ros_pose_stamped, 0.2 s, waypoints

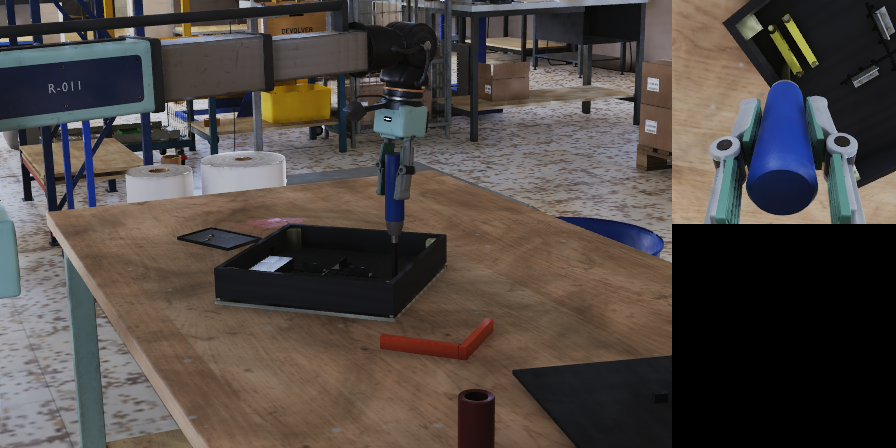R 771 184 194, -14 -3 -99, -25 97 0, 31. Base. Camera 16 -1396 583, 37 90 -25, 92 -39 -2
pose: {position: {x: 0.7709, y: 0.1837, z: 0.1944}, orientation: {x: 0.126, y: -0.989, z: 0.007, w: 0.071}}
gripper: {position: 0.0311}
base: {forward: 0.0000, left: 0.0000, turn_left: 0.000}

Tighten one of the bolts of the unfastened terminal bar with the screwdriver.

pose: {position: {x: 0.7704, y: 0.1836, z: 0.1955}, orientation: {x: 0.126, y: -0.989, z: 0.007, w: 0.071}}
gripper: {position: 0.0215}
